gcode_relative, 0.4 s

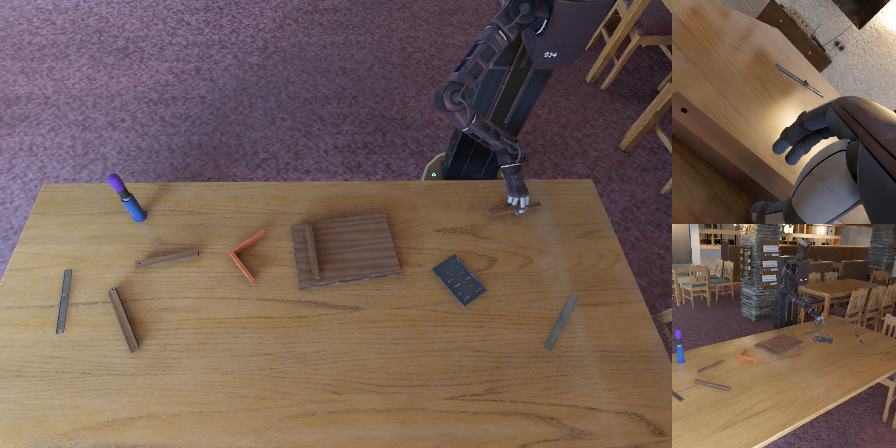R 482 -106 22, 32 6 -95, 93 19 33, 40, tips 12 13 104, 20 66 106, 5 66 105, -8 34 56, -18 33 50. Base. Camera 1259 -749 1180, -52 2 -85, 2 100 2

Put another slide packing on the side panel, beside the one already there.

G91 G1 X0.0 Y0.0 Z0.0 A0.0 B0.0 C0.0 S30.2
M100 (thumb) -0.1 4.4 0.0
M100 (index) 0.0 -5.9 0.0
M100 (middle) 0.0 -3.9 0.0
